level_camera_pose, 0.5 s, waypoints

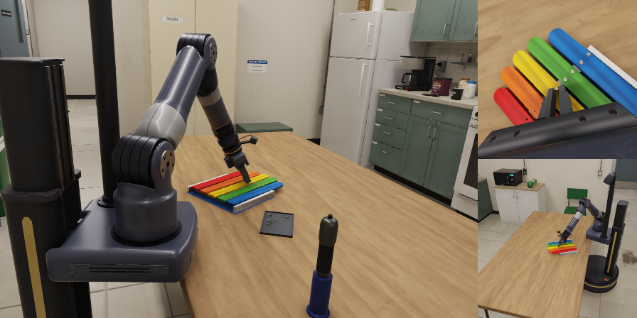R 49 479 1267, 42 90 13, 29 1 -96, 10. Base. Camera 522, 1 30 95, 100 -4 0
R512620567542590513529501404010 B500500500

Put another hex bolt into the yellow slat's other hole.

R513612562534594507518500402015
